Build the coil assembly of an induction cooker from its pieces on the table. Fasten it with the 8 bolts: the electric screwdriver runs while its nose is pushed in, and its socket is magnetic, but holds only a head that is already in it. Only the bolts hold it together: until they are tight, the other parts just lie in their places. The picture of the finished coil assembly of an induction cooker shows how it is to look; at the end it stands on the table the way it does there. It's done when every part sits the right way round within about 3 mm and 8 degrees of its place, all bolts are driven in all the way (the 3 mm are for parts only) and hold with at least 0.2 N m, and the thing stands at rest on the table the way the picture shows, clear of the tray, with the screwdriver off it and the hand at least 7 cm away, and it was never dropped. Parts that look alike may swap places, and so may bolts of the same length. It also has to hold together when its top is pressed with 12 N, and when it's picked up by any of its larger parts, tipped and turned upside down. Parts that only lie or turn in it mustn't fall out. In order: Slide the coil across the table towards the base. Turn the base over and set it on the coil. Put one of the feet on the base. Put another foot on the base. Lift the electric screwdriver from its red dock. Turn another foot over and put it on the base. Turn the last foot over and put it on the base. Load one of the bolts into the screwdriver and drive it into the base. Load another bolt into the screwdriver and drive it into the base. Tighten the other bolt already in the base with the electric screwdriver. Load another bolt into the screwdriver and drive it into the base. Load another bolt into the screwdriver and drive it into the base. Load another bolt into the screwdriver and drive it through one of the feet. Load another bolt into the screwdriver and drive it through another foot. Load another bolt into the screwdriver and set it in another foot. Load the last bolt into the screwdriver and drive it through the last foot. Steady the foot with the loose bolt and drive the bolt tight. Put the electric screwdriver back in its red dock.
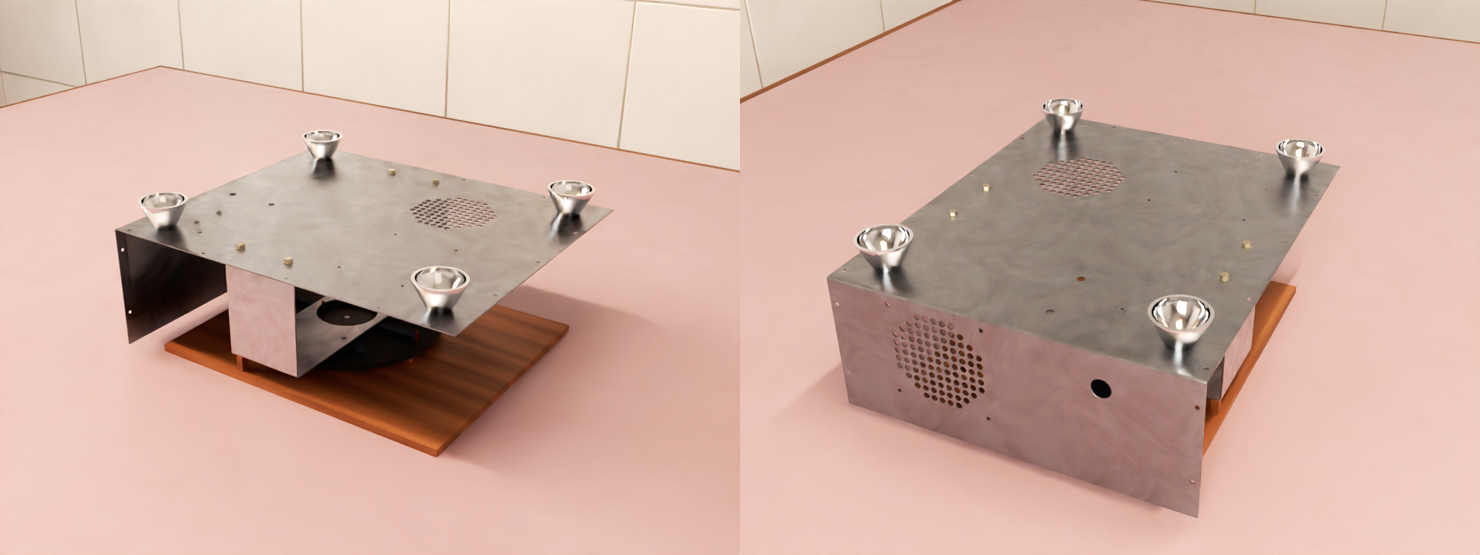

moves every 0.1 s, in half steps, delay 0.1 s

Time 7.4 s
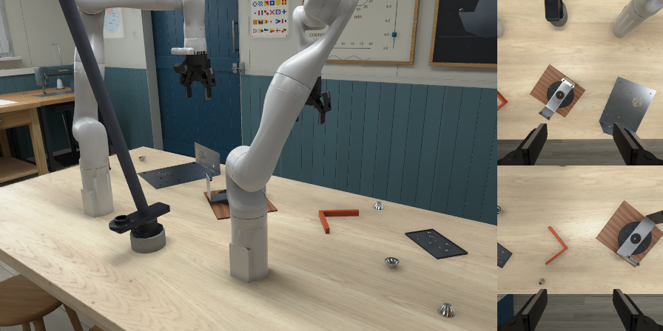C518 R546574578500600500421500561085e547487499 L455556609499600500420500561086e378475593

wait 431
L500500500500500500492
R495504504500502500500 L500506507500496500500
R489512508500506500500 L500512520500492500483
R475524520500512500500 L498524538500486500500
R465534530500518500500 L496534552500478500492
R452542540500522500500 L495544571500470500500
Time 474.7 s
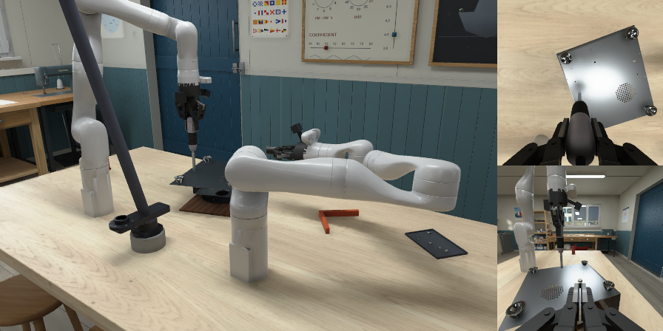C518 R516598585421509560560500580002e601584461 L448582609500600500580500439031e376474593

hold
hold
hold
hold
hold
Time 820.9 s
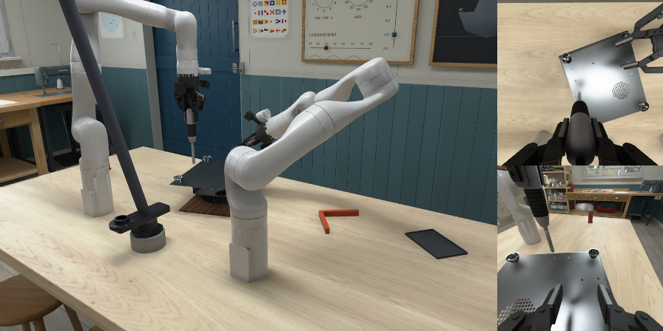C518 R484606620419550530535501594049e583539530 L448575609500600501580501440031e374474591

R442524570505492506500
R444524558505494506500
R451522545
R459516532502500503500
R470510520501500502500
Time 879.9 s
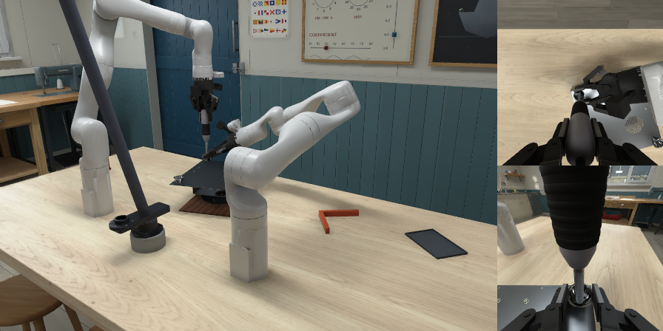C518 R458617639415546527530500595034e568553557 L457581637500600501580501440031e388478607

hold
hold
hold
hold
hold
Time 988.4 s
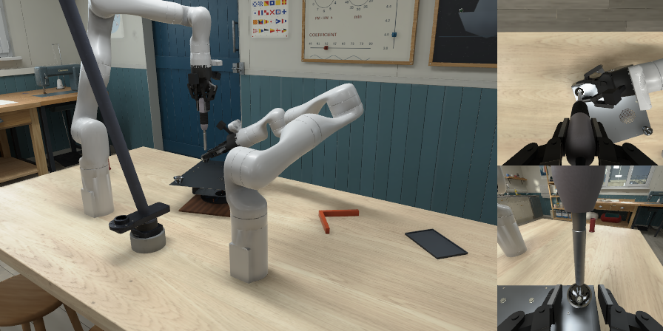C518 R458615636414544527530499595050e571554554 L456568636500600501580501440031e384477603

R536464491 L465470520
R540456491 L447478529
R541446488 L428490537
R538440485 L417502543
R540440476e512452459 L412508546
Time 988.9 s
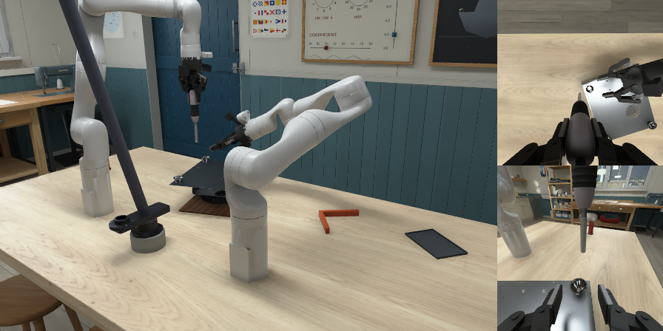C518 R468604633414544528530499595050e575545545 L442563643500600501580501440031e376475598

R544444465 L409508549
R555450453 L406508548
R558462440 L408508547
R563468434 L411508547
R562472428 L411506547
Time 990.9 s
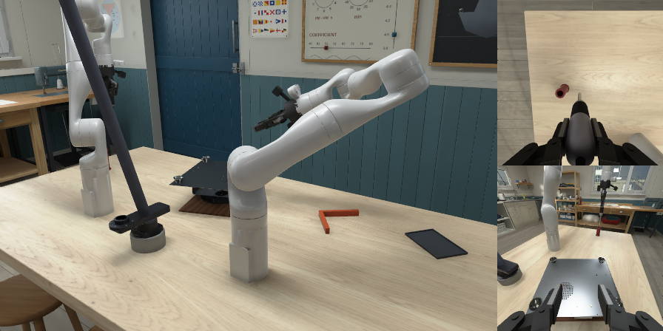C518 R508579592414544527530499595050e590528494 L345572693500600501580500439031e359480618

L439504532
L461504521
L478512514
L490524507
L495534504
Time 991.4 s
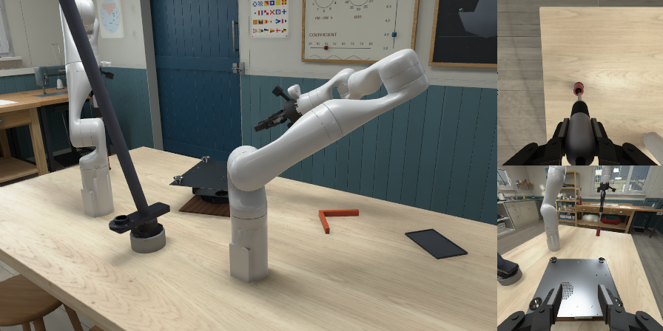C518 R508579592414544527530499595050e590528494 L333574699500600501580500440031e355483624

L500542500
L501544502
L501552502
L500560500
L499564498
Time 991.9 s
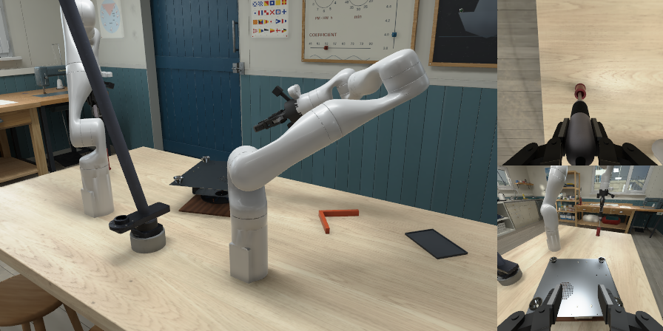C518 R508579592414544527530499595050e590528494 L332587700500600501580500440031e354485628

L498562497
L499558498
L502552499
L502540499
L503524500
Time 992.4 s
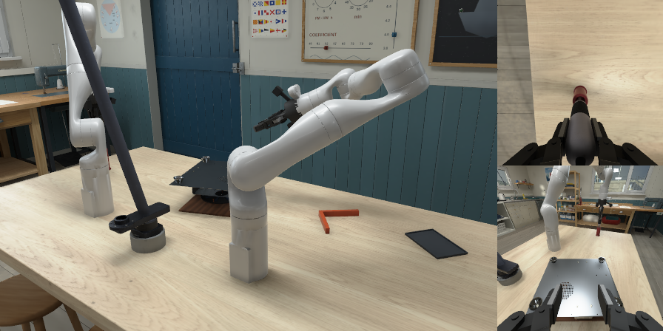C518 R508579592414544527530499595050e590528494 L332604699500600501580500440031e353487633

L502512503
L503508500
hold
hold
hold
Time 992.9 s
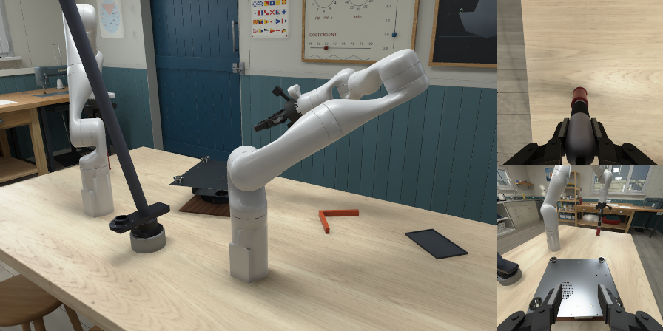C518 R508579592414544527530499595050e590528494 L332607699500600501580501440031e353488634

hold
hold
L500500500500500500527
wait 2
L500500500
L500500500
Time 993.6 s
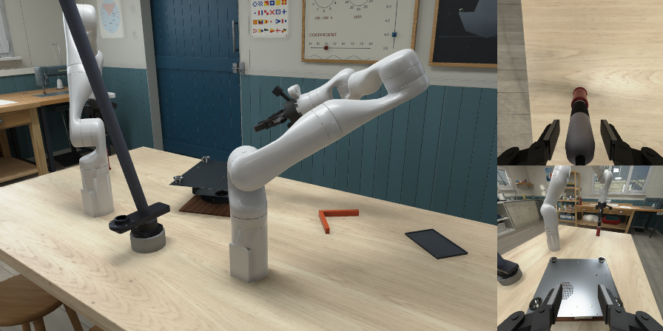C518 R508579592414544527530499595050e590528494 L332606700500600501580501440058e353488633

L500494500
L499486498
L499472498
L499460498
L500448500
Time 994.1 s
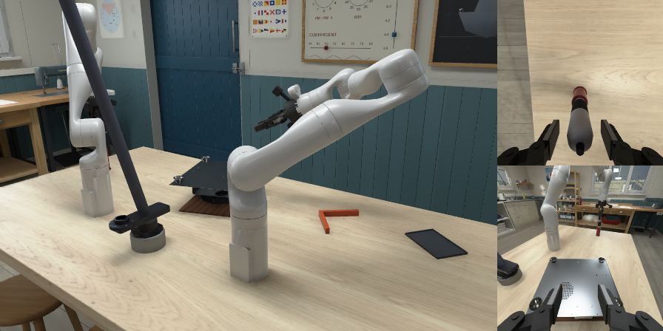C518 R508579592414544527530499595050e590528494 L332601699500600501580501440058e353486631

L500442500
L500448500
L500458500
L500472500
L500484500
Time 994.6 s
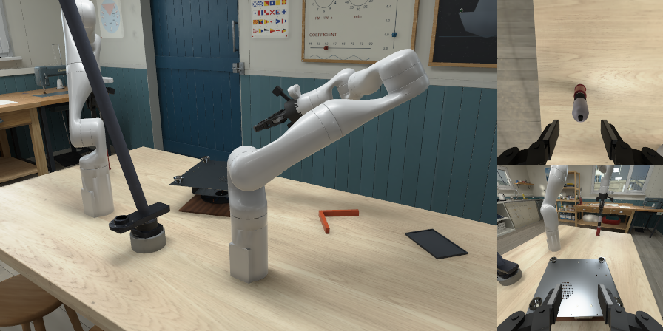C518 R508579592414544527530499595050e590528494 L332589699500600501580501440058e354484627

L498492501
hold
hold
hold
hold
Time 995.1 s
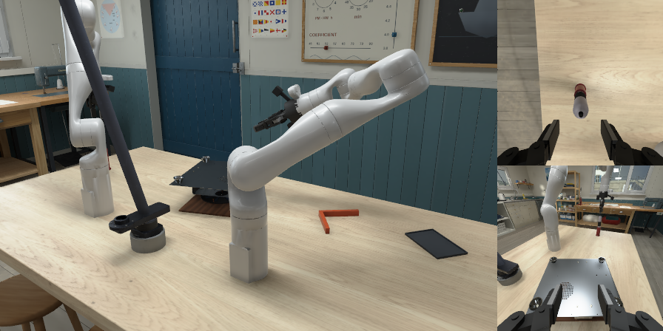C518 R508579592414544527530499595050e590528494 L332587699500600501580501440058e354484627

hold
hold
hold
hold
hold
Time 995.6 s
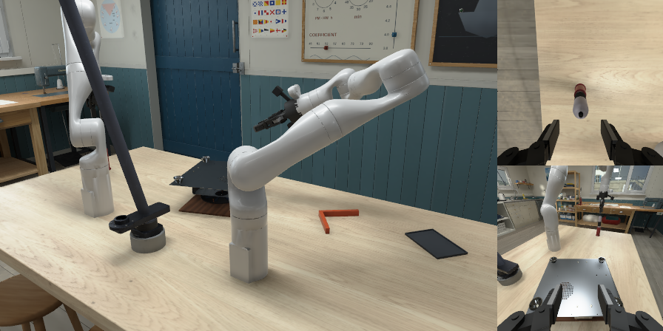C518 R508579592414544527530499595050e590528494 L332588699500600501580501440058e354484627

done
